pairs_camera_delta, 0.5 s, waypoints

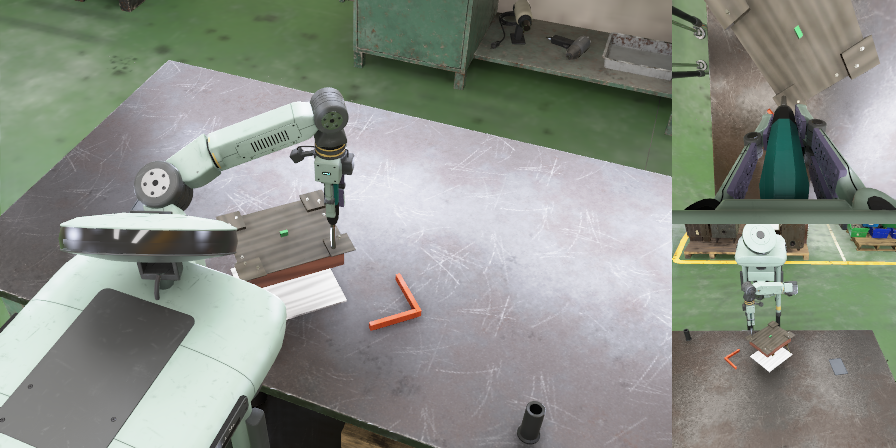R -8 -43 1672, 2 73 69, 21 -67 71, 27. Base. Camera 1448, -1 -73 -69

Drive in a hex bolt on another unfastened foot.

position x=+0 y=+6 z=+6 grip=-26
